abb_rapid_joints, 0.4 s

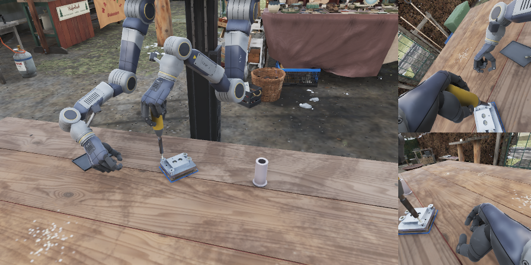R joints 17 36 -9 45 60 -78 -36, 553 -126 53, -34 58 -74, 87 50 0, 11, tips 17 29 106, 18 66 108, 6 44 74, -10 40 66, -21 39 60. L joints -8 33 -23 99 11 -96 5, 486 -2 212, -4 4 -100, -87 50 5, 27, tips 16 -24 124, 24 -67 125, 6 -67 125, -11 -43 56, -22 -42 51. Torso joints 621. Base. Camera 1216 359 662, -81 -24 -54, -26 96 -4
T_ROB_R: MoveAbsJ [16.8,36.0,-8.8,45.3,59.7,-78.3,-36.5], vmax, fine, tool0;
T_ROB_R: g_MoveTo 11.0;
T_ROB_R: Set_thumb [17.3,28.7,106.2];
T_ROB_R: Set_index [17.6,65.6,107.9];
T_ROB_R: Set_middle [6.0,43.8,74.3];
T_ROB_R: Set_ring [-9.8,40.0,66.3];
T_ROB_R: Set_little [-21.2,39.3,59.6];
T_ROB_L: MoveAbsJ [-7.6,33.4,-23.0,99.3,11.4,-95.8,5.3], vmax, fine, tool0;
T_ROB_L: g_MoveTo 27.4;
T_ROB_L: Set_thumb [16.4,-24.4,124.4];
T_ROB_L: Set_index [24.0,-67.1,124.6];
T_ROB_L: Set_middle [6.2,-66.6,124.9];
T_ROB_L: Set_ring [-10.6,-42.6,55.9];
T_ROB_L: Set_little [-21.7,-41.6,50.6];
Set_torso [620.6];
Set_base [0.0,0.0,0.0];

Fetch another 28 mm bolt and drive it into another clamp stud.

T_ROB_R: MoveAbsJ [16.8,35.8,-8.8,45.5,59.6,-78.4,-36.4], vmax, fine, tool0;
T_ROB_R: g_MoveTo 11.2;
T_ROB_R: Set_thumb [17.3,28.5,106.2];
T_ROB_R: Set_index [17.5,65.5,107.8];
T_ROB_R: Set_middle [6.0,43.8,74.5];
T_ROB_R: Set_ring [-10.0,40.3,65.7];
T_ROB_R: Set_little [-21.1,39.5,59.3];
T_ROB_L: MoveAbsJ [-7.6,34.2,-22.8,99.5,11.7,-96.7,5.3], vmax, fine, tool0;
T_ROB_L: g_MoveTo 12.3;
T_ROB_L: Set_thumb [18.5,-54.5,114.3];
T_ROB_L: Set_index [21.6,-51.6,119.9];
T_ROB_L: Set_middle [5.9,-53.9,120.0];
T_ROB_L: Set_ring [-10.7,-42.8,55.6];
T_ROB_L: Set_little [-20.9,-40.7,51.3];
